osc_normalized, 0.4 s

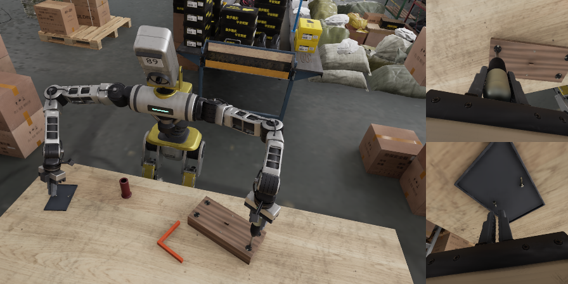R 415 -422 39, 33 -8 -94, 25 97 1, 7. L 473 484 226, 0 0 -100, -49 -87 0, 36. Base. Camera 1074 384 1077, -75 -11 -65, -20 98 7

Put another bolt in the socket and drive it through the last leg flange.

[0.000, 0.000, 0.000, 0.000, 0.000, 0.000, 0.84, 0.000, 0.000, 0.029, 0.000, 0.000, 0.000, 0.53, 0.000, 0.000, 0.000]
